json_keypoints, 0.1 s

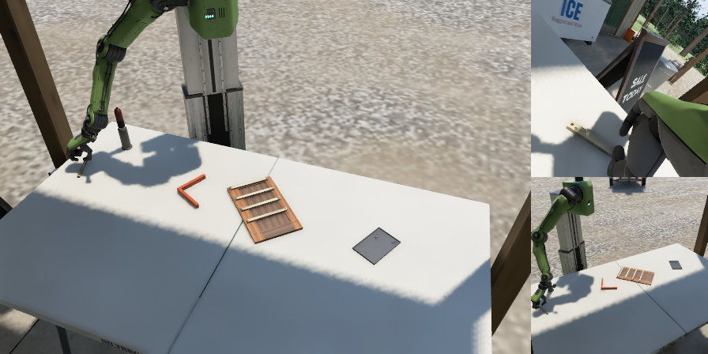R 38 -610 26, 1 -3 -100, -26 -97 2, 8, tips 17 31 106, 18 63 108, 6 43 74, -10 40 66. Base. Camera 1686 -282 1197, -73 21 -65, 29 96 -1
{"arm": {"points": [36.2, -606.6, 145.8, 41.1, -596.6, 25.5, 34.0, -623.2, 26.2], "thumb": [17.2, 30.8, 106.3], "index": [18.0, 63.3, 107.9], "middle": [5.8, 43.3, 74.3], "ring": [-9.9, 40.1, 65.9]}, "base": [0.0, 0.0, 0.000]}

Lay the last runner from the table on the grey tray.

{"arm": {"points": [35.9, -605.8, 144.7, 40.8, -596.3, 24.5, 33.9, -622.5, 25.2], "thumb": [17.2, 30.6, 106.3], "index": [18.0, 62.8, 107.8], "middle": [5.7, 43.4, 74.5], "ring": [-9.9, 40.2, 65.3]}}
